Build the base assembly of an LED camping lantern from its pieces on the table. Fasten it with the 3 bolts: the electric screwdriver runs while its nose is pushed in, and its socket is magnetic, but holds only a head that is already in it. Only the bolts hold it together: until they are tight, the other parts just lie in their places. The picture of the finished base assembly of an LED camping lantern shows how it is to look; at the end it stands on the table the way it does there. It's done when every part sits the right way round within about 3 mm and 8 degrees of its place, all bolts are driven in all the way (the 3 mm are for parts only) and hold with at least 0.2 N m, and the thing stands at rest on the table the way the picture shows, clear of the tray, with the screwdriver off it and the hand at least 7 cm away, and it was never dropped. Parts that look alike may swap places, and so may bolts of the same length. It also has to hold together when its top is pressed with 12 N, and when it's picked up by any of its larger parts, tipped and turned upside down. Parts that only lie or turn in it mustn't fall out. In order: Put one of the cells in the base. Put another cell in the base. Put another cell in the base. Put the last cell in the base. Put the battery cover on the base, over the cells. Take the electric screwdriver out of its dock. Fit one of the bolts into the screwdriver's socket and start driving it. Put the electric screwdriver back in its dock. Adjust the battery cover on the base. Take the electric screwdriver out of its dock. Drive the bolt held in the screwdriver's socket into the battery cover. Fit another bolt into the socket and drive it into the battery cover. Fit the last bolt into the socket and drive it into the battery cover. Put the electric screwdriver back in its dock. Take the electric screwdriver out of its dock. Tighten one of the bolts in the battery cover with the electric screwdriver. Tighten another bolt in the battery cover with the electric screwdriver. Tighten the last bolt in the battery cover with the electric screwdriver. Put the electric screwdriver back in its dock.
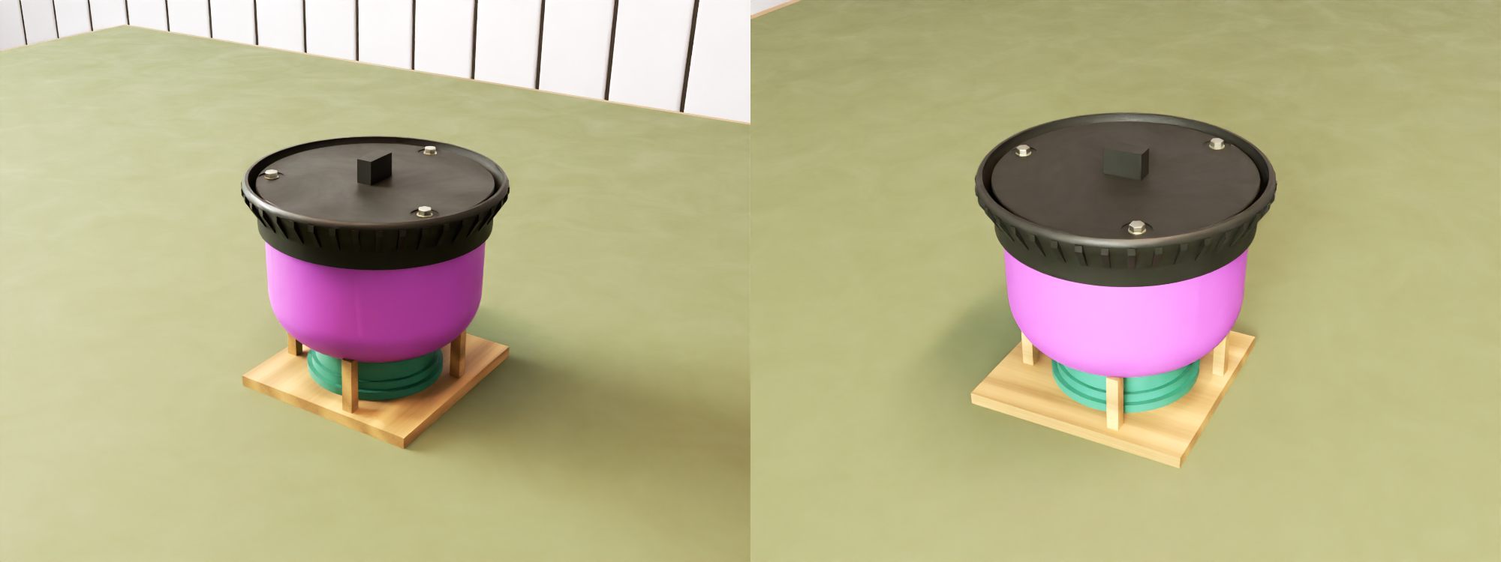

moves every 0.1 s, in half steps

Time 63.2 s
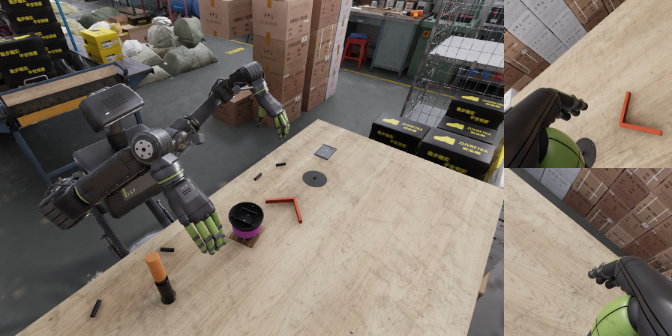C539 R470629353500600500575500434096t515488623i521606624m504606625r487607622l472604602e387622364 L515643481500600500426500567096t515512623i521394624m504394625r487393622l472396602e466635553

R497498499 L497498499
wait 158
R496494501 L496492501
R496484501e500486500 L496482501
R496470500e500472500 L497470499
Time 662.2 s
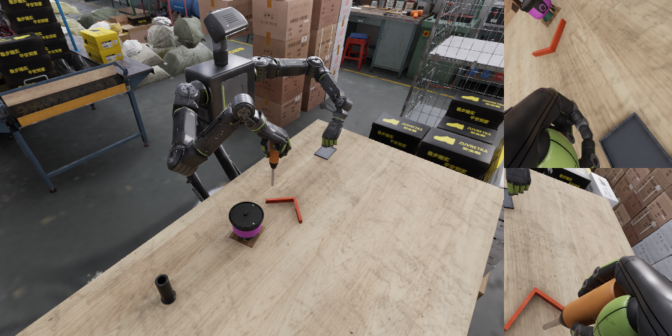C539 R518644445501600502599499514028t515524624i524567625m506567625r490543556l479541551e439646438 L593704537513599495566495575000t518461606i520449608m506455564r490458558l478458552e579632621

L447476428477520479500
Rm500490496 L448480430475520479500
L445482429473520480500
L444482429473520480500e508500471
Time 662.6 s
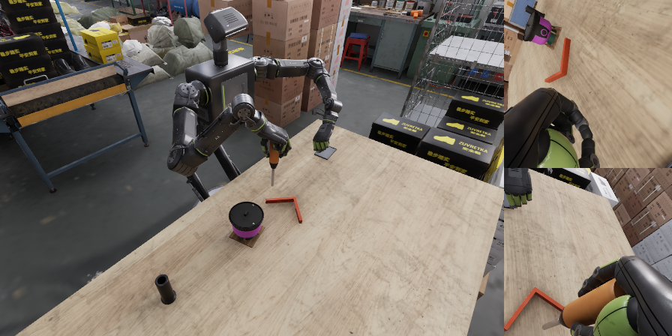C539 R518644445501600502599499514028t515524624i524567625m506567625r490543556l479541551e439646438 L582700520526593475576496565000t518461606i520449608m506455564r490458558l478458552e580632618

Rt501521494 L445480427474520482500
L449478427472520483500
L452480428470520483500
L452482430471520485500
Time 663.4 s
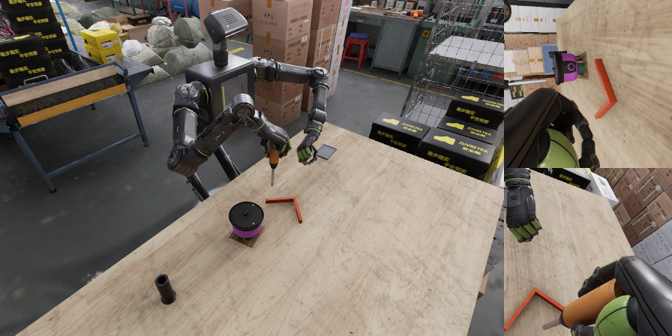C539 R518644444501600502599499514028t514524624i524567625m506567625r490543556l479541551e439646438 L561692486530566431592499540000t518461606i520449608m506455564r490458558l478458552e583638599

L450486429469520490500
Rt502521494 L451486431469520490500
L450486429469518490500
L448486425467520493500t501497498
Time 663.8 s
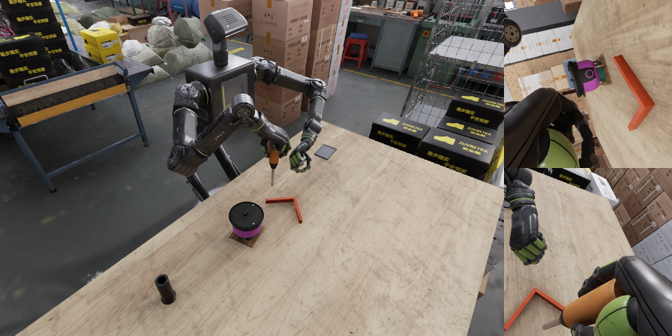C539 R518644444501600502599499514028t514524624i524567625m506567625r490543556l479541551e439646438 L550688469522546414597501526000t518461606i520449608m506455564r490458558l478458552e580649588

L447488422468520495500
R505494502 L448492423468520495500
R523486504500504500500 L452492424468518495500
R545476507500510500500 L459492430469518497500
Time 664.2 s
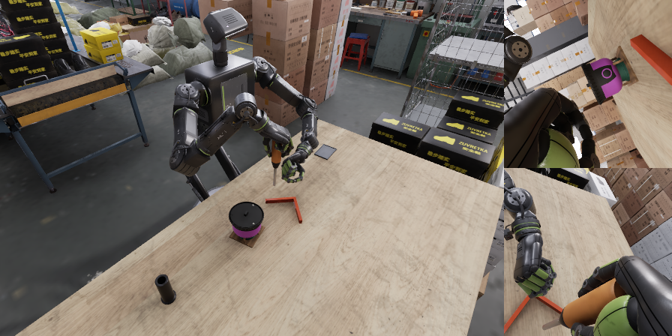C539 R521642444501600502599499512028t514524624i524567625m506567625r490543556l479541551e441645438 L539686451510525404599503511000t518461606i520449608m506455564r490458558l478458552e568668575

R569470508497514499500 L470494447475514496500
R580474508497514499500 L481496467482508498500
R567484507497512499500 L491496486491504499500
R544494505497508499500
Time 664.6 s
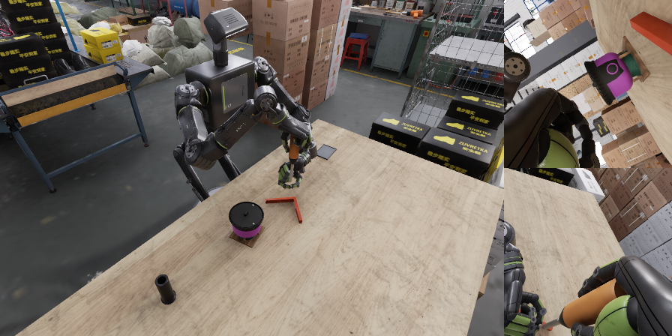C539 R536639445501600501600499503028t514524624i524567625m506567625r490543556l479541551e454640440 L535685444504514401600503505000t518461606i520449608m506455564r490458558l478458552e558676567

R520496503 L499496503
hold
hold
hold
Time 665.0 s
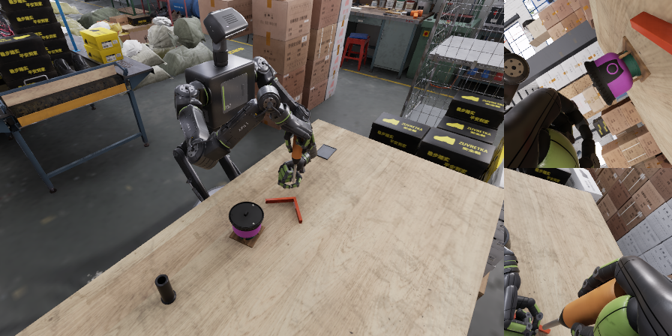C539 R537639445501600500600499502028t514524624i524567625m506567625r490543556l479541551e456640441 L535685444504514401600503505000t518461606i520449608m506455564r490458558l478458552e558676567

hold
hold
Ri498489497
Rt503521494
hold
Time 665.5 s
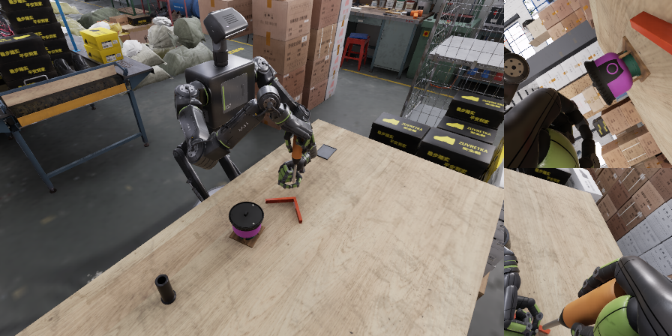C539 R537639445501600500600499502028t515524624i524567625m506567625r490543556l479541551e456640441 L535685444504514401600503505000t518461606i520449608m506455564r490458558l478458552e558676567

hold
Rt502521494
hold
R498498505
R496502506
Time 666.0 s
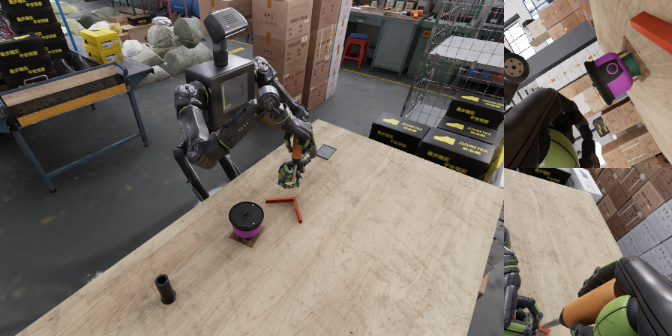C539 R537639445501600500600499502028t515524624i524567625m506567625r490543556l479541551e456640441 L535685444504514401600503505000t518461606i520449608m506455564r490458558l478458552e558675567

R494502507
R492502507
R492504507t501521494
R494504507
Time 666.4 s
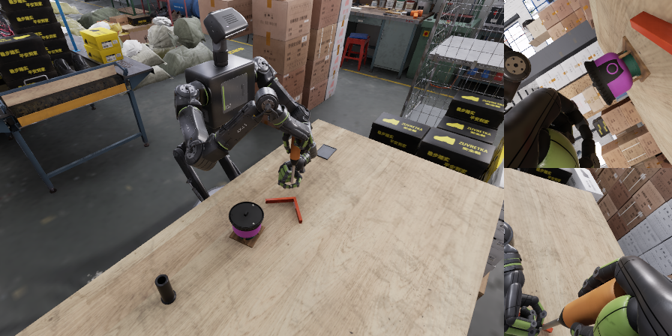C539 R536641446501600500600499502028t515524624i524567625m506567625r490543556l479541551e455642441 L535685444504514401600503505000t518461606i520449608m506455564r490458558l478458552e558676567

R496504506
R496504506
R498506505
R500504504 L499496503
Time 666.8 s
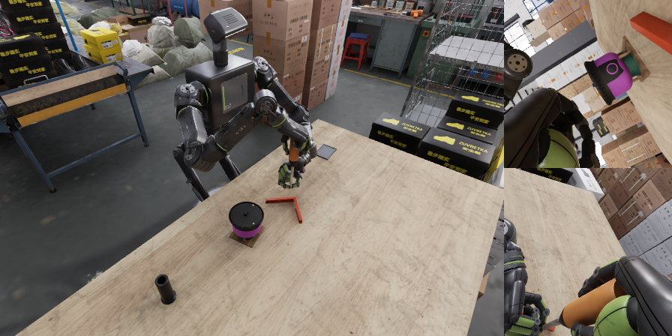C539 R535643446501600500600499502028t514524624i524567625m506567625r490543556l479541551e453643441 L535685444504514401600503505000t518461606i520449608m506455564r490458558l478458552e558676567

R501502502
hold
hold
R500494504
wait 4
Lt500496498
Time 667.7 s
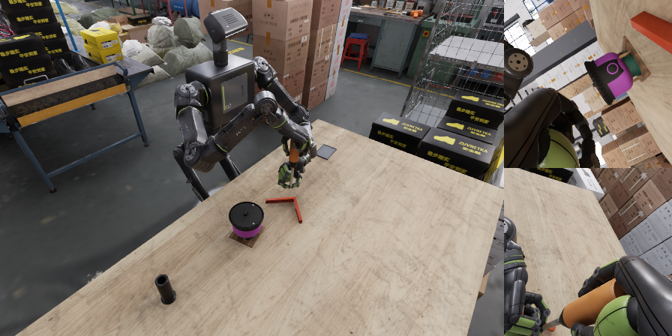C539 R536644446501600500600499502028t514524624i524567625m506567625r490543556l479541551e453644441 L535685444504514401600503505000t518461606i520449608m506455564r490458558l478458552e559675567

hold
hold
hold
R500498504
R500502504
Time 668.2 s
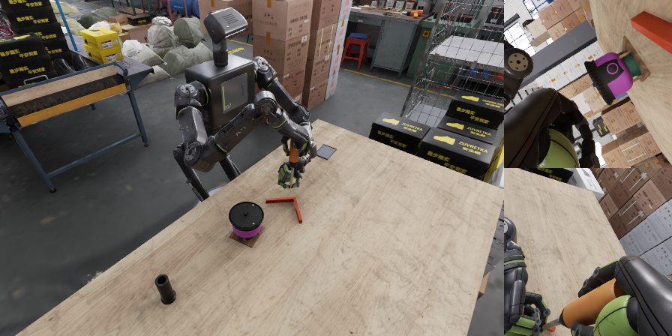C539 R536644446501600500600499502028t514524624i524567625m506567625r490543556l479541551e453644441 L535685444504514401600503505000t518461606i520449608m506455564r490458558l478458552e559675567

R501502502
R501500502
R499496503
R500494504
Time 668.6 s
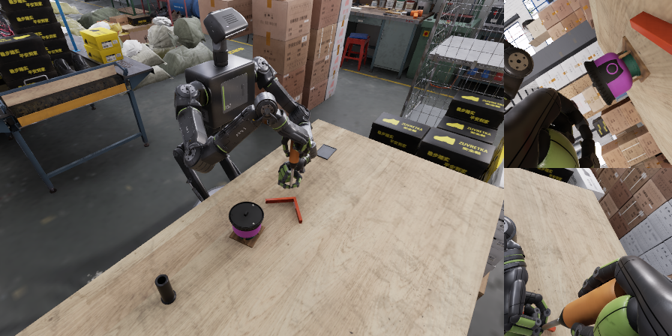C539 R536645446501600501600499502028t514524624i524567625m506567625r490543556l479541551e453644441 L535685444504515401600503505000t518461606i520449608m506455564r490458558l478458552e558675567

hold
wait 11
R499496503
hold
R499496503500494500500
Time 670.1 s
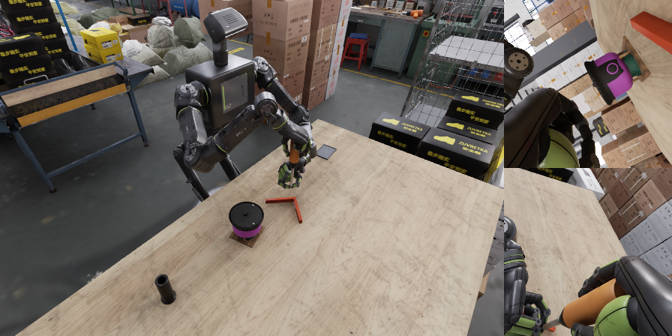C539 R536645446501600500600499502028t514524624i524567625m506567625r490543556l479541551e453644441 L535685444504514401600503505000t518461606i520449608m506455564r490458558l478458552e559675567

R501498504500486500500
R500498506500484500500
R500496504498484501500
R498496505498484501500
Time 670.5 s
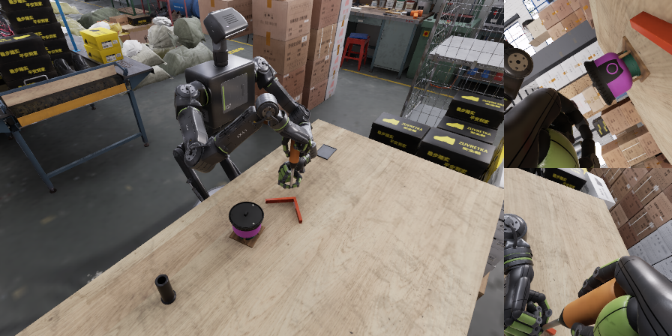C539 R536645447501600500599499514028t514524624i524567625m506567625r490543556l479541551e454644441 L535685444504514401600503505000t518461606i520449608m506455564r490458558l478458552e558675567

R497496503500482500500
R496496501501482502500
R497496499500484500500
R500496500500484500500
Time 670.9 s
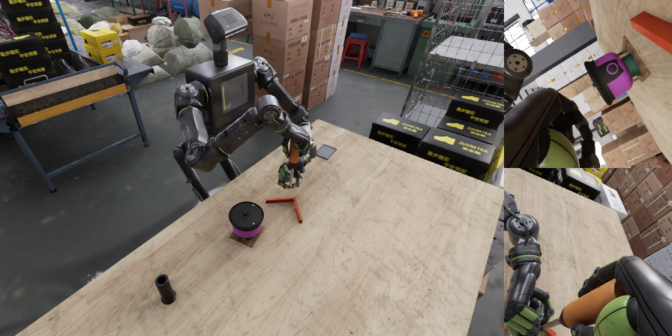C539 R535645446501600501596499527028t514524624i524567625m506567625r490543556l479541551e455644441 L535685444504514401600503505000t518461606i520449608m506455564r490458558l478458552e558675567

R503496501500484500500
R503494503498484501500
R504496505498484501500t502521494
R503496507500484500500
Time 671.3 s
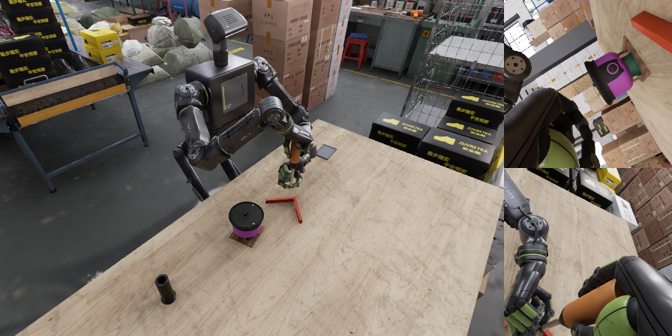C539 R536645446500600500592500539028t514524624i524567625m506567625r490543556l479541551e457643441 L535685444504514401600503505000t518461606i520449608m506455564r490458558l478458552e559675567

R501496508500484500500
R498496507500484500500
R496496508500482500500
R494496507500482500500
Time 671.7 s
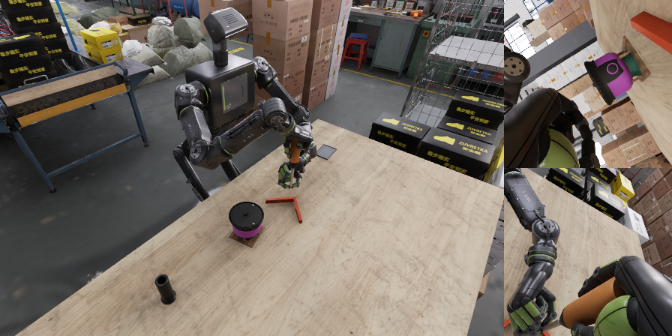C539 R536645447500600501586500550028t514524624i524567625m506567625r490543556l479541551e458642442 L535685444504514401600503505000t518461606i520449608m506455564r490458558l478458552e559675567

R493496505500484500500
R496496500500484500500
R497494497500486500500m500490497
R502494499498502501500
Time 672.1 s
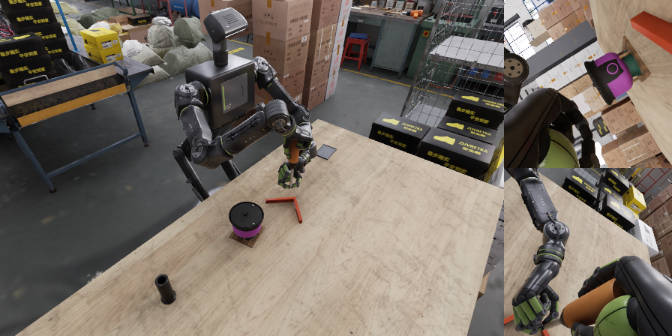C539 R535645446500600501581500559028t514524624i524567625m506567625r490543556l479541551e459641442 L535685444504514401600503505000t518461606i520449608m506455564r490458558l478458552e558675567

R503496503500520500500
R501498504500528500500m500490496
R499500503500528500500
R499496503499528498500
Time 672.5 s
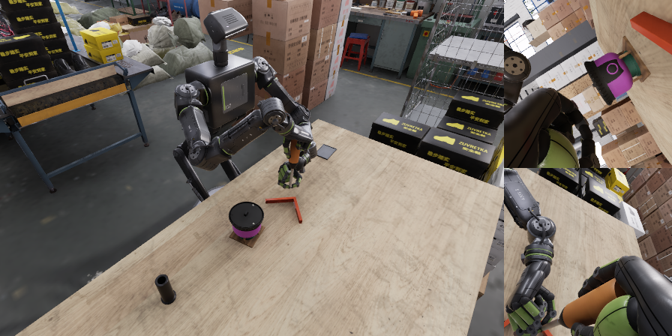C539 R536645447500600500590500544028t514524624i524567625m506567625r490543556l479541551e457642442 L535685444504514401600503505000t518461606i520449608m506455564r490458558l478458552e558675567

R501494502499528498500
R501496502500528500500
R500498504500528500500
R500498504500528500500
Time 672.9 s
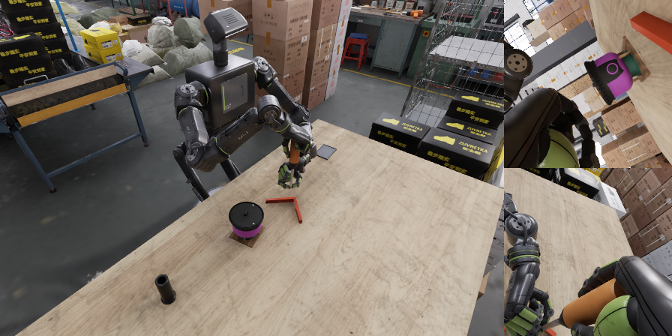C539 R536645446501600500598499521028t514524624i524567625m506567625r490543556l479541551e455644441 L535685444504514401600503505000t518461606i520448608m506455564r490458558l478458552e559675567

R499494503500526500500
R499496503500528500500
R499498503499528498500
R499498503499526498500
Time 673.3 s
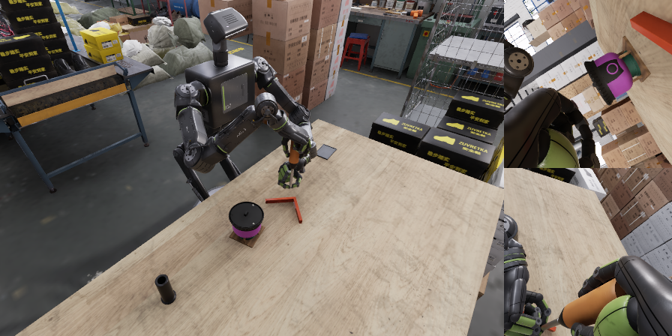C539 R536645446501600500600499503028t514524624i524567625m506567625r490543556l479541551e453644441 L535685444504514401600503505000t518461606i520448608m506455564r490458558l478458552e559675567

R499494503500526500500
R499496503500528500500
R500498504500528500500
R500496504500528500500
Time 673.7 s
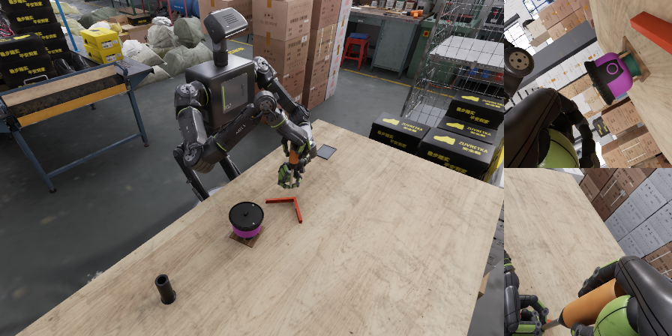C539 R536645446501600501598499483028t514524624i524567625m506567625r490543556l479541551e453645441 L535685444504514401600503505000t518461606i520448608m506455564r490458558l478458552e558676567

R500494504499528498500
R499496503499526498500
R499498503500526500500
R499496503500528500500
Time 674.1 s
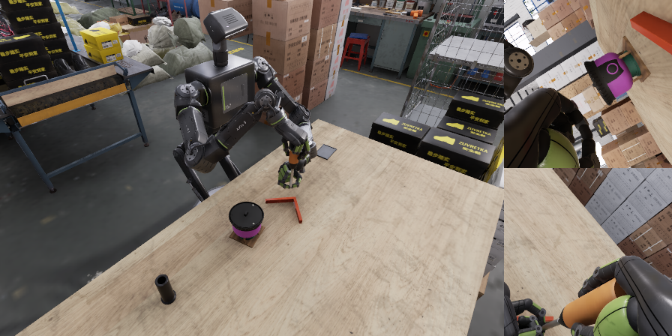C539 R536645446502600500592498460028t514524624i524567625m506567625r490543556l479541551e454644441 L535685444504514401600503505000t518461606i520448608m506455564r490458558l478458552e558675567

R499494503500528500500
R499496503500528500500
R499496503500526500500
R498496505500516500500
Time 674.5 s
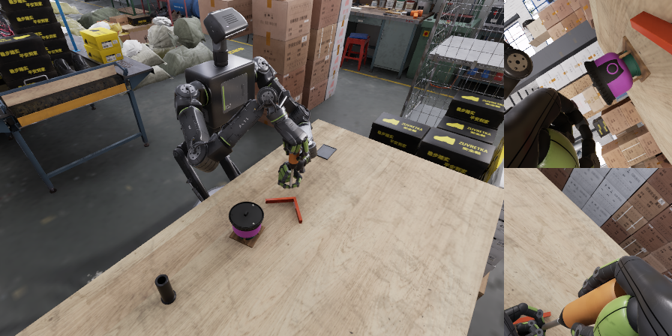C539 R535645446502600500582498443028t514524624i524567625m506567625r490543556l479541551e456644442 L535685444504514401600503505000t518461606i520448608m506455564r490458558l478458552e558675567

hold
hold
hold
R501498502e522530518
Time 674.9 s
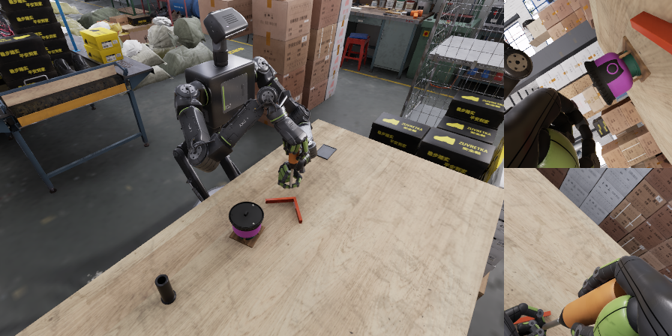C539 R535645446502600500582498442028t514524624i524567625m506567625r490543556l479541551e457644442 L535685444504514401600503505000t518461606i520448608m506455564r490458558l478458552e558675567

R501496502
Re505504502
R499494503
R499492503e493486492
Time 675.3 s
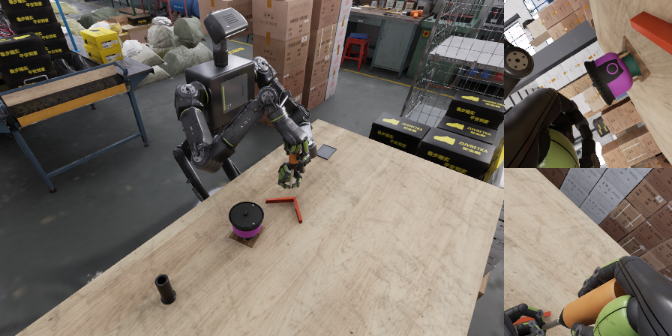C539 R536645446502600500582498442028t514524624i524567625m506567625r490543556l479541551e459647443 L535685444504514401600503505000t518461606i520448608m506455564r490458558l478458552e559676567

hold
R499492503e491486493
R500492504e491484493
R499490503
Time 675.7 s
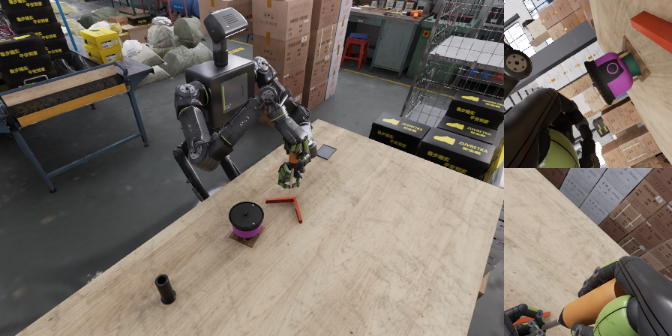C539 R536644446502600500582498442028t514524624i524567625m506567625r490543556l479541551e457643442 L535685444504514401600503505000t518461606i520448608m506455564r490458558l478458552e559675567

R499490503e493486494
R499488503
R500486504t503521494
R500486504e499488498
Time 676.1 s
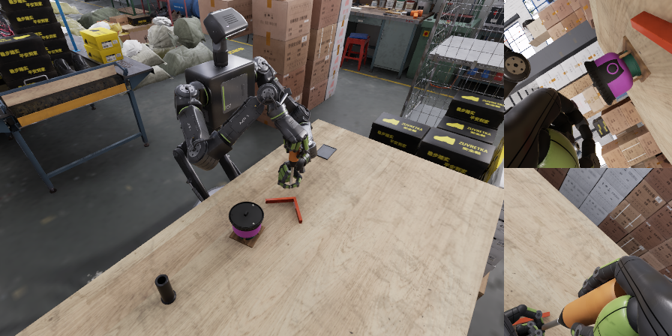C539 R536643446502600500582498442028t515524624i524567625m506567625r490543556l479541551e456641441 L535685444504514401600503505000t518461606i520448608m506455564r490458558l478458552e559676567

R500488504
R499490503
Rt502521494
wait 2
Rt501521494
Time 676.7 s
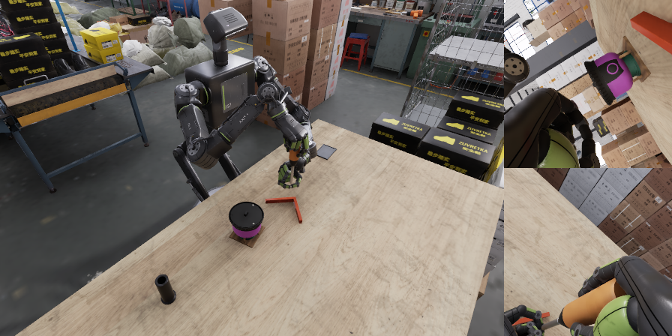C539 R536642446502600500582498442028t515524624i524567625m506567625r490543556l479541551e456640441 L535685444504514401600503505000t518461606i520448608m506455564r490458558l478458552e558675567

R499494503499494498500
R499490503500482500500
R498490501498470501500
R500488500498466501500
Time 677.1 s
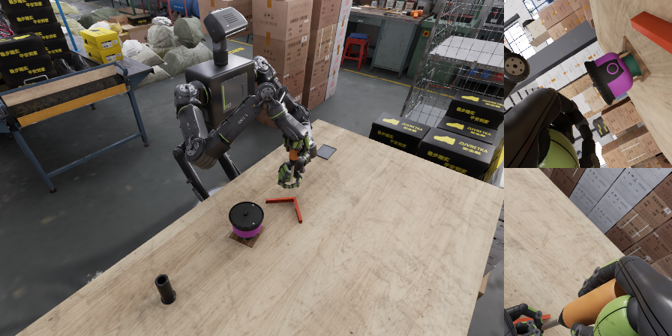C539 R535641446502600500588498453028t515524624i524567625m506567625r490543556l479541551e455640440 L535685444504514401600503505000t518461606i520448608m506455564r490458558l478458552e558675567

R502490499500464500500
R504488500500464500500
R504490500500464500500
R504486500500464500500
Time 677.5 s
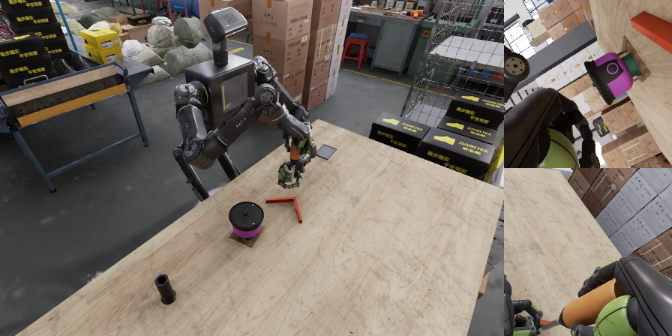C539 R536640445502600501598498478028t515524624i524567625m506567625r490543556l479541551e454639440 L535685444504514401600503505000t518461606i520448608m506455564r490458558l478458552e558675567

R504488499500466500500
R504490500499470498500
R503492503499478498500
hold
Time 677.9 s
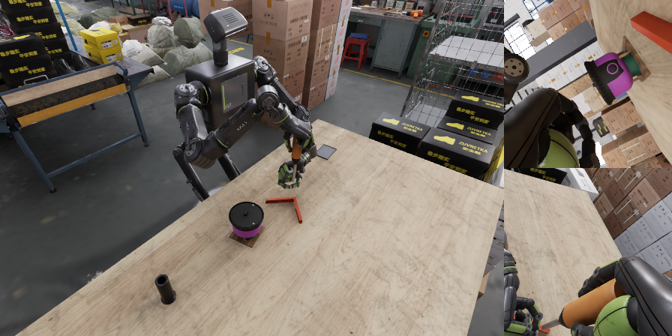C539 R537639445502600501600498501028t515524624i524567625m506567625r490543556l479541551e455639440 L535685444504514401600503505000t518461606i520448608m506455564r490458558l478458552e558675567

R500494504500498500500
hold
hold
R499496503498500501500
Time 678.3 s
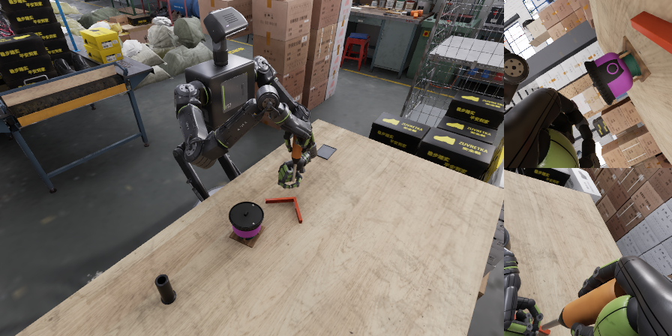C539 R537638445502600501600498502028t515524624i524567625m506567625r490543556l479541551e455639440 L535685444504514401600503505000t518461606i520448608m506455564r490458558l478458552e558675567

hold
hold
hold
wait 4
R500498504
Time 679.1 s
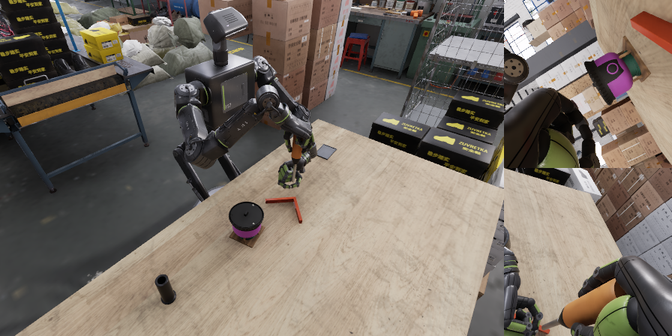C539 R537639445502600500600498502028t515524624i524567625m506567625r490543556l479541551e455639440 L535685444504514401600503505000t518461606i520448608m506455564r490458558l478458552e558675567

R496500506
R494504507
R493504505
R493506505
